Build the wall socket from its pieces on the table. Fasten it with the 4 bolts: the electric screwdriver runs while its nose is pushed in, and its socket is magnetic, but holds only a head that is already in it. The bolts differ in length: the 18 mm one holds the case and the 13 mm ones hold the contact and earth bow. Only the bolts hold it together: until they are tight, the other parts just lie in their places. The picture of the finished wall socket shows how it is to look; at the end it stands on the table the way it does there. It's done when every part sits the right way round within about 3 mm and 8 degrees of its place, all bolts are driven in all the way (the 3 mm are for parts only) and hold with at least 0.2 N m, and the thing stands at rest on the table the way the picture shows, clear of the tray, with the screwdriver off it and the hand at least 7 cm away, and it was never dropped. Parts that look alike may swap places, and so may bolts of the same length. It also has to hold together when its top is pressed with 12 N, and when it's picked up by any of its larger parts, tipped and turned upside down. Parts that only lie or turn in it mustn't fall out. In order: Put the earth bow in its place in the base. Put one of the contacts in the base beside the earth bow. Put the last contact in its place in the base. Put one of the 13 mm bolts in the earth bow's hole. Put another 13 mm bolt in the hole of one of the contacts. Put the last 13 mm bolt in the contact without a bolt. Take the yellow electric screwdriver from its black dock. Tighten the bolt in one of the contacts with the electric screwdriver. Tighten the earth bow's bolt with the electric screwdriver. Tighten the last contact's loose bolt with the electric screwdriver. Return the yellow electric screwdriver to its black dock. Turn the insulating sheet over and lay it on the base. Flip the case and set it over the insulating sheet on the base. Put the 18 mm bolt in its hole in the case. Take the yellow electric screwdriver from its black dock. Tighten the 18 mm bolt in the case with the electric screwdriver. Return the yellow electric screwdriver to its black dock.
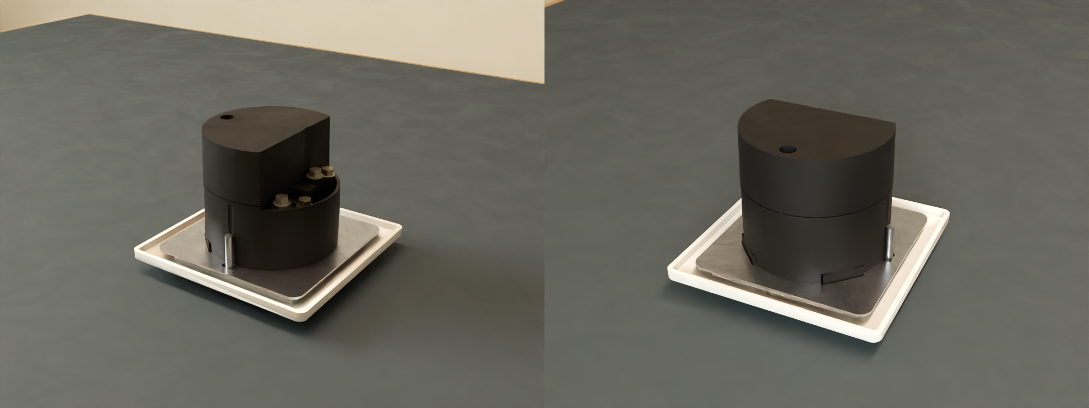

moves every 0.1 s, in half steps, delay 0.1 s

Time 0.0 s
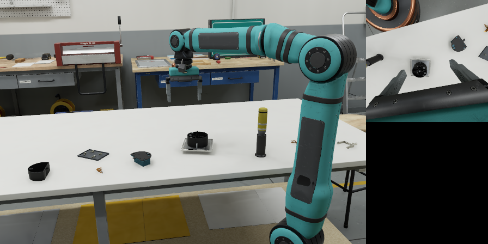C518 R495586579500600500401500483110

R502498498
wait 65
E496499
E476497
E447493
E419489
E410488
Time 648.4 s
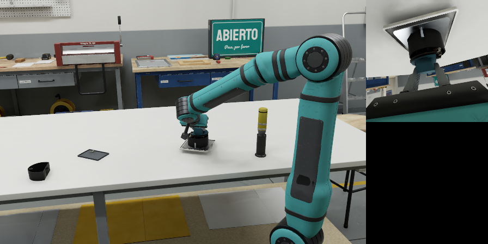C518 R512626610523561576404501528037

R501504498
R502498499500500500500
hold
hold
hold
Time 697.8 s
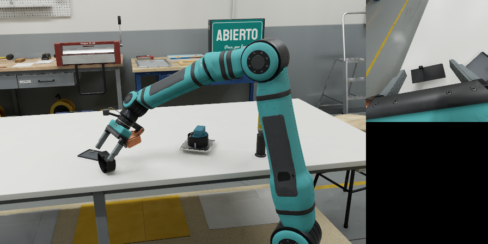C518 R416631555440572465443492582110

R507492505481498531500
R505492503487500522500
R503494502494500513500
hold
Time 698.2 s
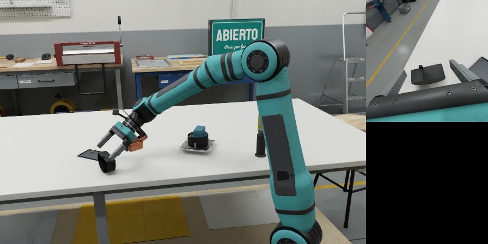C518 R416630556430559459443491582110

hold
hold
R504496498
hold
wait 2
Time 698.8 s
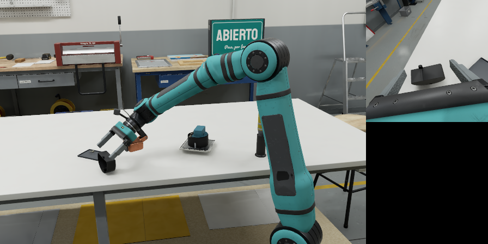C518 R416630556430558458443491582110

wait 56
R501500498
R502508497
R502520497501500503500
R504534498
R504540498502500504500
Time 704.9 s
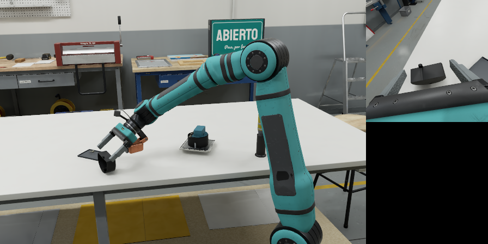C518 R416633556430558458443490582110

R504538498
R504528498
R504518498
hold
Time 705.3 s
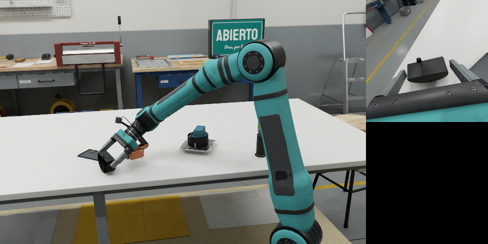C518 R417639556429557459443489582110

hold
hold
R501498498502498501495
hold
